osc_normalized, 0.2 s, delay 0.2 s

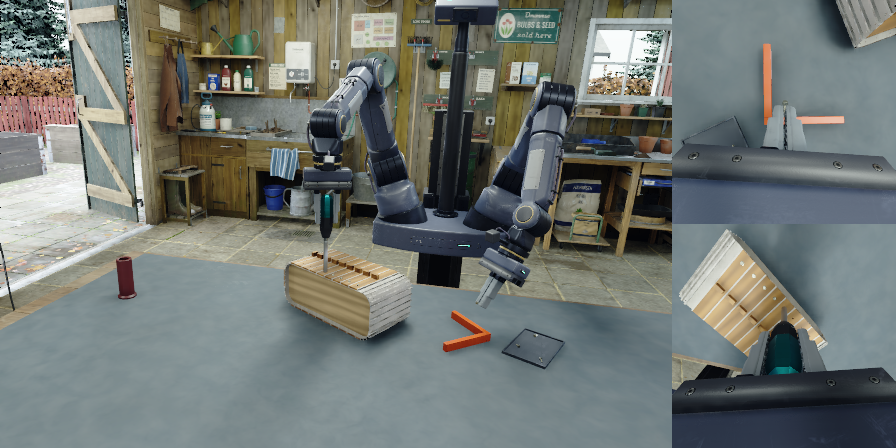R 536 -294 266, 3 2 -100, 35 -94 -1, 31. L 531 90 92, 25 -42 -87, -84 -54 1, 2. Base. Camera 1608 -47 567, -94 -20 -28, -21 98 3

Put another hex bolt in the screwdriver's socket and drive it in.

[0.000, 0.002, 0.001, 0.000, 0.000, 0.000, 1.00, 0.016, -0.199, 0.070, -0.326, -0.144, -0.131, 1.00, 0.000, 0.000, 0.000]
